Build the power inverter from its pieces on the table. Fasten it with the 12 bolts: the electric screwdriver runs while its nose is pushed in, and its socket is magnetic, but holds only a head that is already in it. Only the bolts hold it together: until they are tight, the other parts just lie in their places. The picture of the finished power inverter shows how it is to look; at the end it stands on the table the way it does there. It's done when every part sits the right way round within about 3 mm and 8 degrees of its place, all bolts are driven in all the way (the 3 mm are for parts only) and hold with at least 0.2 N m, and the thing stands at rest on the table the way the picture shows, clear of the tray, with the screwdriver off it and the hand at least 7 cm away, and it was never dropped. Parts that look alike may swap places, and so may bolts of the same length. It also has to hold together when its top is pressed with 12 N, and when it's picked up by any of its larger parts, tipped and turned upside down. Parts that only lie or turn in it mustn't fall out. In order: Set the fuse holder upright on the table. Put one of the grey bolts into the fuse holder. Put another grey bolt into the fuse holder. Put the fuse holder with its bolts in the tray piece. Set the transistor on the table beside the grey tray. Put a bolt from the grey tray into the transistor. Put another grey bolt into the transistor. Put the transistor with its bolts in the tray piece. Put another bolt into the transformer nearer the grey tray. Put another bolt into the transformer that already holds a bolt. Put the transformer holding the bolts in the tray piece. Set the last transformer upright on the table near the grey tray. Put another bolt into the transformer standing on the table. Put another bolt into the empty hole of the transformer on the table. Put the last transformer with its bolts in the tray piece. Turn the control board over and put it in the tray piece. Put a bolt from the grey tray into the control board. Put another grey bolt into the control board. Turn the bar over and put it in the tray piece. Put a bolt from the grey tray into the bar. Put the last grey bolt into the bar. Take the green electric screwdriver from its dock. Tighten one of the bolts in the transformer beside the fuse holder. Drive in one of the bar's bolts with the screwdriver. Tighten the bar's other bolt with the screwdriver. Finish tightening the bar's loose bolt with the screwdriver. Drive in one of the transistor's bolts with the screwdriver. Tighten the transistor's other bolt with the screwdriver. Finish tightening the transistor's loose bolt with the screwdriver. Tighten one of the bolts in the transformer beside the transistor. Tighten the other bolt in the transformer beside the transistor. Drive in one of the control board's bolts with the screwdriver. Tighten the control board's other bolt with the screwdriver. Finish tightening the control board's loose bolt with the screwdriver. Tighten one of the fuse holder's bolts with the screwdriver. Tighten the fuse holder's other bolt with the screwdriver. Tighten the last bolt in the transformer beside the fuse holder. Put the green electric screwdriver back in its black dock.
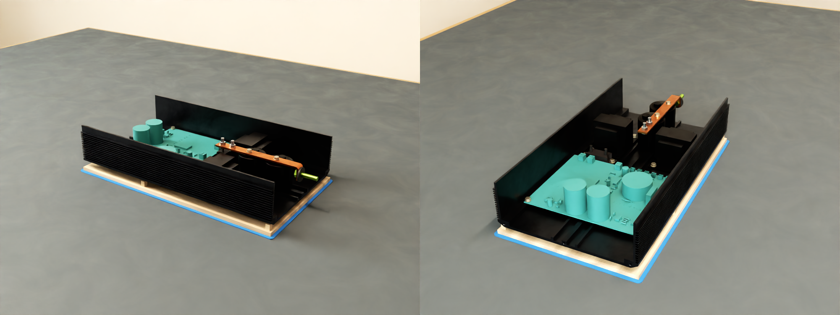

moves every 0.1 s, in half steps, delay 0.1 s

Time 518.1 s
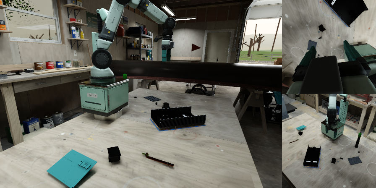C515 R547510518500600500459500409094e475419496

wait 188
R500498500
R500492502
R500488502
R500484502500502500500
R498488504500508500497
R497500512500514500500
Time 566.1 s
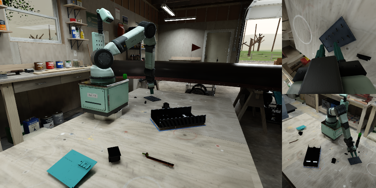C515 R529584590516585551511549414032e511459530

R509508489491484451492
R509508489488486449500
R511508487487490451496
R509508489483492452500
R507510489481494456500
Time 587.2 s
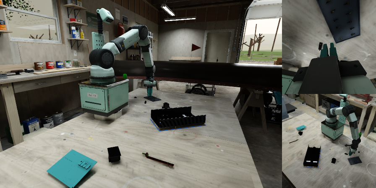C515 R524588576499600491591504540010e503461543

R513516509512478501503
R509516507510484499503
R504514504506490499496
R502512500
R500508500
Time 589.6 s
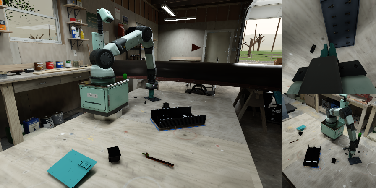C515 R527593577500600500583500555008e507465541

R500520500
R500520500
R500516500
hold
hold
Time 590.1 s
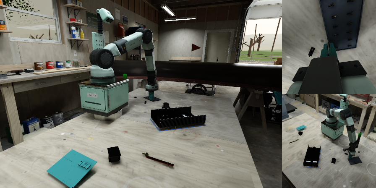C515 R527598578500600500583500555008e508468542

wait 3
R500504500
R498506500
R498508500
R498506500
R500504500
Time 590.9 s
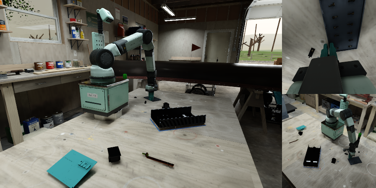C515 R526599578500600500583500555008e508469543

hold
hold
hold
R500500500500500500492
hold
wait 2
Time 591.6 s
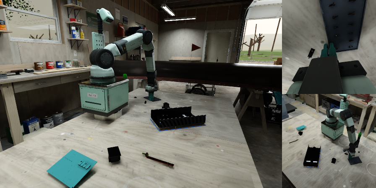C515 R527599578500600500584500555003e508469543

R498500498500500500500
hold
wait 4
R500500498
R502500498500496502500
R506500495500492500500
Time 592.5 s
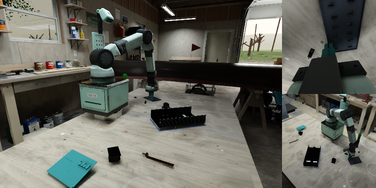C515 R527599578500600501583500555003e508469543

R511498493500488500500
R517498490500482500500
R523500485498478500500
R526500483500476498500
R532500480500472498500
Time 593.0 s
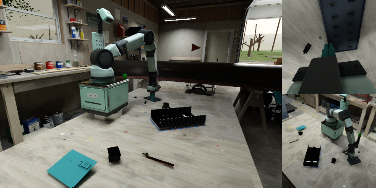C515 R531599575499600500573500568003e512470538

R532502482500468498500
R534502482500466498500
R534502482500468498500
R536502482500468500500
R538500484500466500500
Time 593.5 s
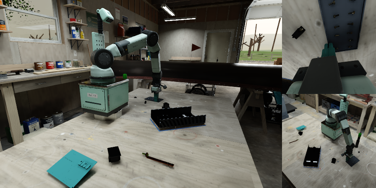C515 R539599571499600501550500587003e519473531

R539500486498466498500
R533500490502470498500
R533498488500468498500
R531498489500468498500
R531500491500466500500
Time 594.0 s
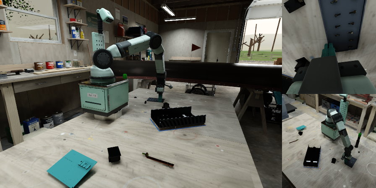C515 R547599568500600500525500597003e523476525

R529500491500466500500
R529500491500466500500
R529500493500466498500
R527502493500468498500
R525502493500470500500
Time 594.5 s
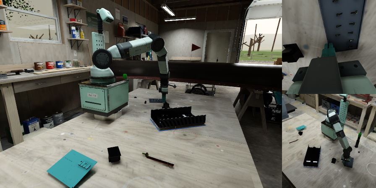C515 R554599567500600500492500600003e527480519

R523502493500472500500
R521502494500474498500
R517500494500478500500
R514502497500482500500
R510502497498488500500
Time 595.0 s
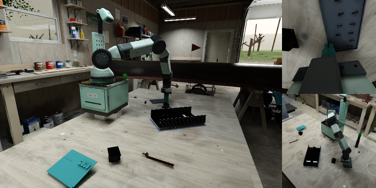C515 R558599566500600500473500596003e529483516

R508502499498492500500
hold
hold
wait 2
R502502498500498498515
R502502498500498498506
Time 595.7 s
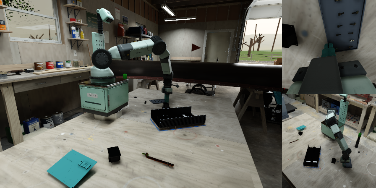C515 R559599566499600500469500595003e530484515

hold
R500500502
hold
hold
hold
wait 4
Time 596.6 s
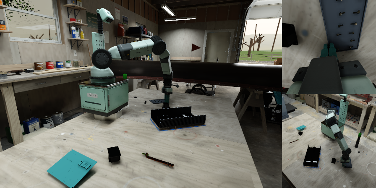C515 R559600566500600499469500595007e530484515

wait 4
R500496500
R500488500500500500505
R496476502
R492462505500500500518
R489452509
R483448512500500500522
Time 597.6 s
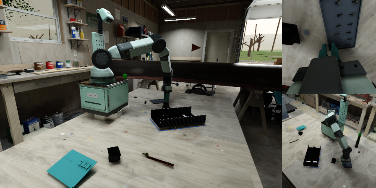C515 R558593566500600500469500595025e528478515

R478454517
R472466521500500500522
R470476523
R472480521500500502509
R478482518
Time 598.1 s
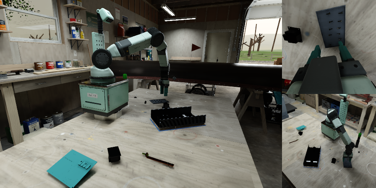C515 R551583572500600500469500595068e524470517

R486484516500500500500
R489486511
R494490505
R498492502
hold
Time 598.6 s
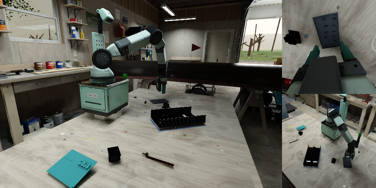C515 R548579574500600500469500595070e523468518

hold
hold
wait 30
R500502500500502500503
R498502500498506498500
R496502500494512499495
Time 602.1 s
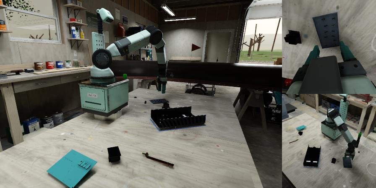C515 R548579575500600499471501596073e522468518

R494502499490520497500
R492506499485528496486
R490506501481536492500
R488508501479540490494
R486508502478542486500
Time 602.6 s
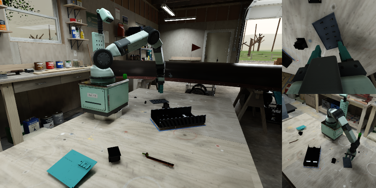C515 R546581575503599484499516599053e518468529

R484508502478544484493
R484508502480544482500e464512560
R486508500480544480494
R486508500480542480500
R486508502480542478494
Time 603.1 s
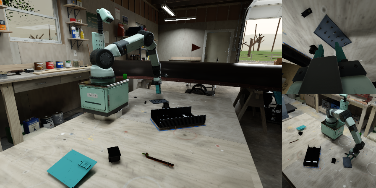C515 R542583575509592463542530585040e509473545

R484508502481542476500
R484508502481540474493
R486506502481538472500
R486506502481536470494
R486506502482536468500
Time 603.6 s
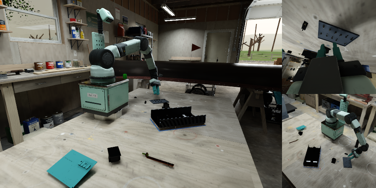C515 R538585575513581443578528557021e500482557

R486506502484536467496
R486506502484534466500
R486508503484528467500
R488514503487524471500
R490518501489518477500
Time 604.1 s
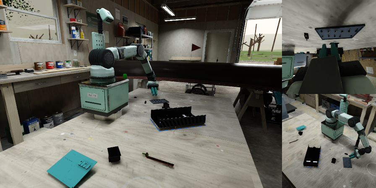C515 R534587576516567428596507528017e492495565

R492520499492512485500
R496516500497506490503
R500514500
R500510500
R500506500500500500495
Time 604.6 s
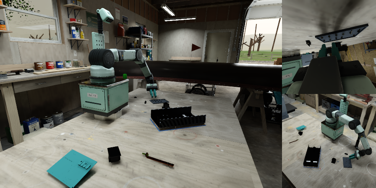C515 R533591576517563425598500522020e491502567

R500502500
hold
R500500500500500502505
hold
hold
hold
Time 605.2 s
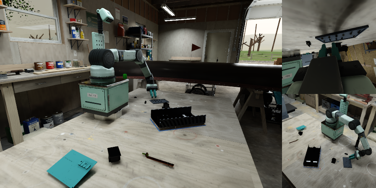C515 R533591576517564425598500522015e491502567

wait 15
R500500500500500500503
R500502500
R502506500500500500494
R504512500
R506516501500498498493
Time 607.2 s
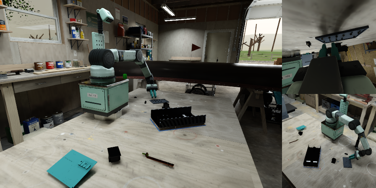C515 R533592576517564425598500522013e491504567

R506518501
R504518502
R502514500
hold
R500504500
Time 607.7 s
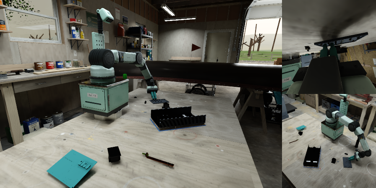C515 R535596577518563425597500523011e491507567

R500502500
hold
hold
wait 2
R502500502
hold
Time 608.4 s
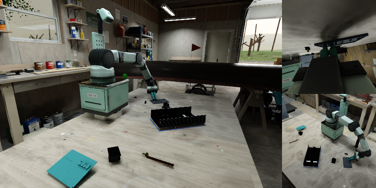C515 R535597577518563425597499523011e491508567

hold
hold
hold
hold
R500500500500500500489
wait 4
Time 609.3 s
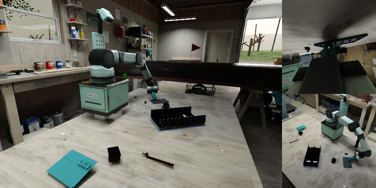C515 R535597577518563425597500523006e491508567

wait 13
R500494500
R500486498
R498478496506500501500
R493474493514502500500
R487470487524504499500
R480472480532506499500
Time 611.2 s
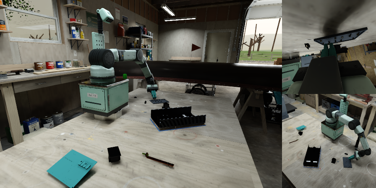C515 R534592575518569429598498522006e492493565

R475476477542506499500
R471486475550508501500
R469496473553510502500
R471500473553510504500
R469502473555510504500
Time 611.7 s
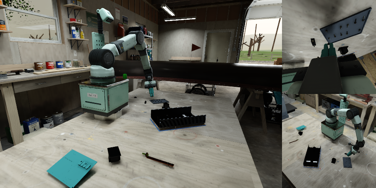C515 R527588569514592464599490512006e494463552

R467502473555512506500
R465502476553512506500
R465500478553510508500
R467498477551510509500
R471498477547510509500
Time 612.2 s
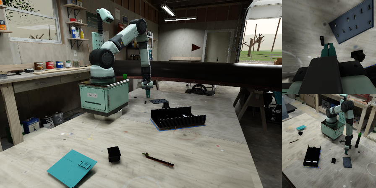C515 R518588561508599512600493497006e501451536

R478500480539508508500
R484502486529506507500
R491506491519504504500
R496508496510502503500
hold
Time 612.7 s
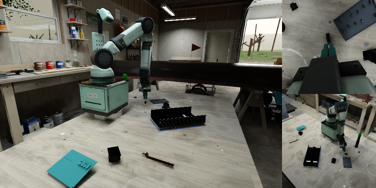C515 R513589557504592538599500489006e510454526

R500502500
hold
hold
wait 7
R500508500
R500516498
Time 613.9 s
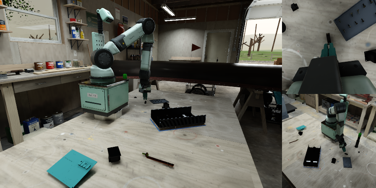C515 R513590557504592539599500489006e511455526

R500524496
R497530494
R498530496
R500524500
R502516502
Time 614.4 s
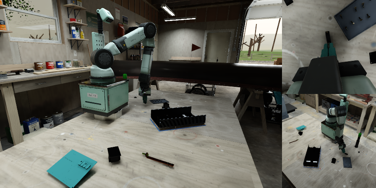C515 R513597557504592539599500489006e513461530

R500510502
R500504502
hold
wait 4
R500502502
hold
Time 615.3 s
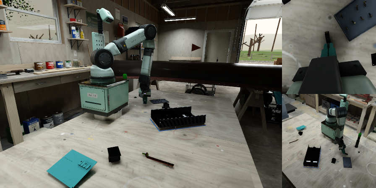C515 R513598557504592539599500489006e514463530

R500502500
hold
R502502500
R502502500
R500502500
hold
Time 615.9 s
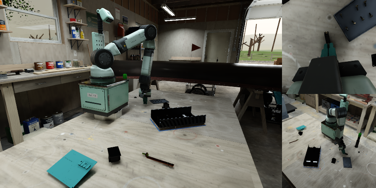C515 R513599557504592539599500489006e514463530

R498502502
hold
R498504500
R498502498
hold
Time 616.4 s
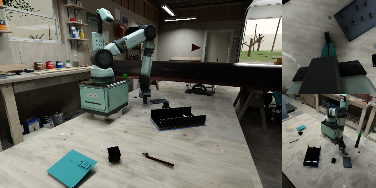C515 R513599557504592539599500489006e514464531

R500502498
hold
R502502498
hold
R504502500
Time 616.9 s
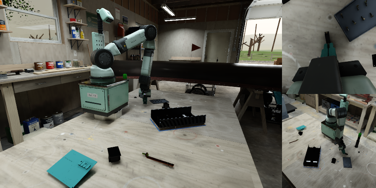C515 R513599557504592539599501489006e514464530

hold
R502502502
hold
R498500502
R498500500
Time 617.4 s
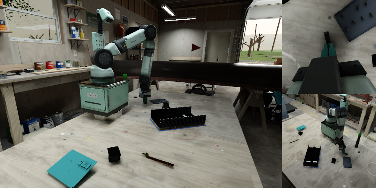C515 R513599557504592539599500489006e514464531

R500502498
hold
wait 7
R500502498500500500514
R500502498500500500505
hold
